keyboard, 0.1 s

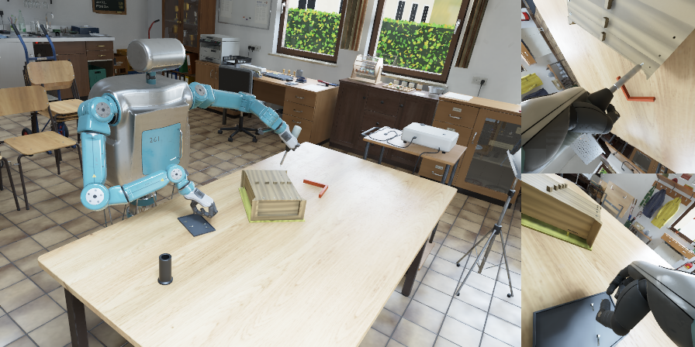R -146 796 1326, 5 98 17, 97 0 -26, 4, tips 18 33 107, 18 61 108, 6 44 74. L 230 605 1748, 49 41 77, -59 -50 64, 0, tips 36 -65 101, 19 -34 72, 5 -34 71. Base. Camera 841, 4 40 91, 100 -10 0

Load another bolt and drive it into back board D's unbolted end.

R> a1 f7 i1 e1 l1 x1 L> d3 f6 w7 q1
